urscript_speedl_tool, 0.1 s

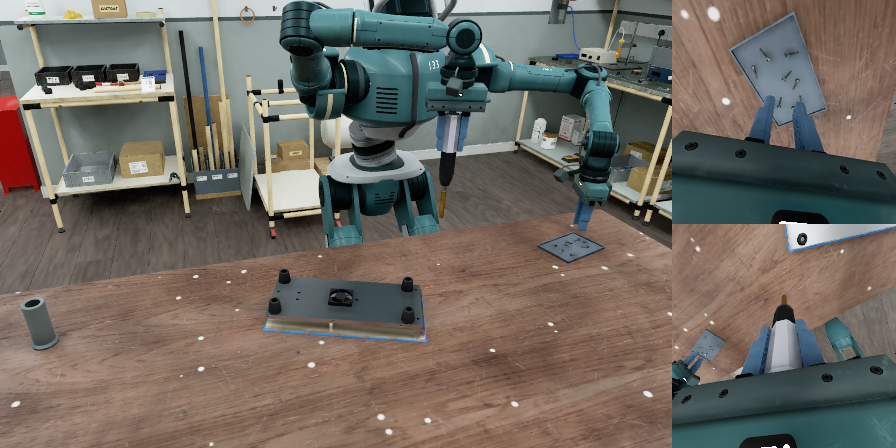R 236 326 973, 0 100 0, -100 0 6, 29. L 629 581 1123, 0 100 0, 14 0 99, 24. Base. Camera 656, 0 47 89, 100 -1 0

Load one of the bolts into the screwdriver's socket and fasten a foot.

speedl(in_tool([0.000, 0.000, 0.000, 0.00, 0.00, 0.00]), a=5) # right
rq_move(255) # right
speedl(in_tool([-0.011, -0.001, 0.021, 0.00, 0.00, -1.61]), a=5) # left
rq_move(234) # left
set_base([0.000, 0.000, 0.00])
